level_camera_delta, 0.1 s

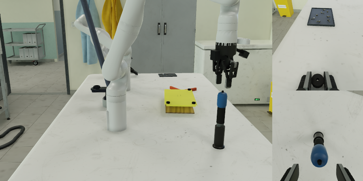R 331 266 1044, 0 100 0, 27 0 -96, 59. L -17 507 2319, 82 57 8, 11 -1 -99, 19. Camera 1303, 0 28 96, 100 1 0

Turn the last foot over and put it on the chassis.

R500500500 L512495499497485513499
